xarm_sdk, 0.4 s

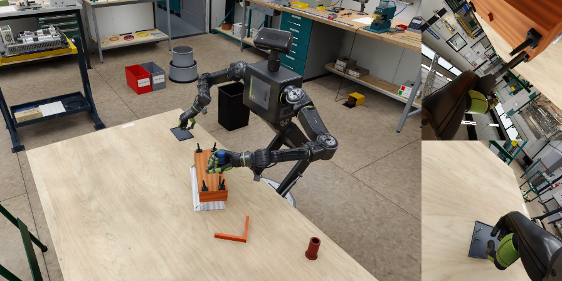R 404 -267 44, 3 -1 -100, 94 -35 3, 1, tips 18 35 106, 18 59 108, 7 43 74, -10 40 66, -22 39 59. L 629 335 252, 99 1 -13, 1 99 15, 0, tips 16 -43 124, 17 -53 123, 6 -42 78, -10 -38 75, -23 -37 72. Base. Camera 1193 1204 1103, -45 -69 -56, -84 54 2
right.set_servo_cartesian([403.8, -267.1, 44.1, 178.0, 0.2, 69.6])
right.set_gripper_position(12)
right.move_thumb(17.7, 34.8, 106.3)
right.move_index(18.2, 58.9, 108.2)
right.move_middle(6.7, 43.4, 74.2)
right.move_ring(-10.0, 40.1, 65.9)
right.move_little(-21.6, 38.8, 59.4)
left.set_servo_cartesian([628.8, 335.3, 251.5, 130.7, 78.6, 130.6])
left.set_gripper_position(0)
left.move_thumb(15.8, -42.9, 124.1)
left.move_index(16.9, -52.7, 123.1)
left.move_middle(5.9, -42.4, 78.4)
left.move_ring(-9.6, -38.4, 75.0)
left.move_little(-22.6, -36.5, 72.4)
base.move(0.0, 0.0, 0.0)

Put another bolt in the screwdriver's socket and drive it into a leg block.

right.set_servo_cartesian([404.3, -266.9, 44.0, 178.0, 0.2, 69.6])
right.set_gripper_position(11)
right.move_thumb(17.7, 34.9, 106.3)
right.move_index(18.2, 58.6, 107.4)
right.move_middle(6.6, 43.3, 74.3)
right.move_ring(-10.0, 40.1, 65.7)
right.move_little(-21.1, 39.5, 58.7)
left.set_servo_cartesian([629.8, 334.6, 254.9, 130.5, 78.7, 130.5])
left.move_thumb(17.8, -57.0, 119.0)
left.move_index(18.8, -40.9, 117.8)
left.move_middle(5.9, -43.3, 73.9)
left.move_ring(-9.7, -40.5, 65.8)
left.move_little(-20.7, -38.8, 59.6)
base.move(0.0, 0.1, 0.0)
